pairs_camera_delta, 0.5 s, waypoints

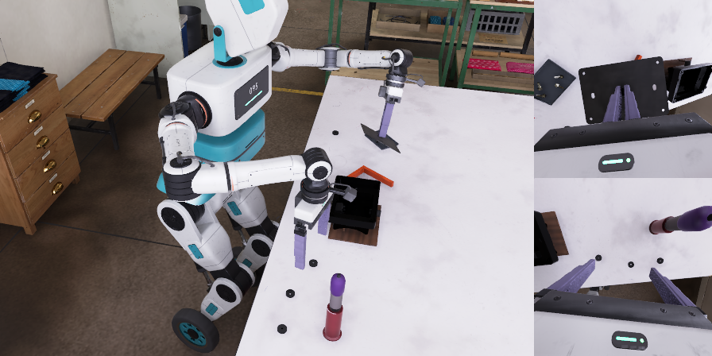R 114 175 1347, 1 80 60, -47 53 -70, 128. L 402 -156 1829, -18 94 28, -11 26 -96, 8. Base. Camera 1883, 0 -79 -61

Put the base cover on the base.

R: position x=+0 y=+0 z=+0 rotation rx=+0.1 ry=+0.0 rz=+0.0 | L: position x=-73 y=+64 z=-175 rotation rx=+8.5 ry=+5.5 rz=+2.3 grip=-7 | base forward=+0 left=+0 turn_left=+0.0
